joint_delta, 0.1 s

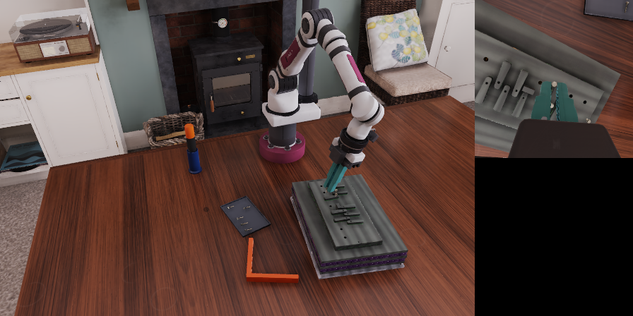R joints -7 33 92 -36 76 68, 406 -10 915, -11 -24 -96, -96 -23 17, 6. Camera 1127 -416 1604, -79 17 -59, 25 97 -5

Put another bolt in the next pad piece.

R422483566440376641494
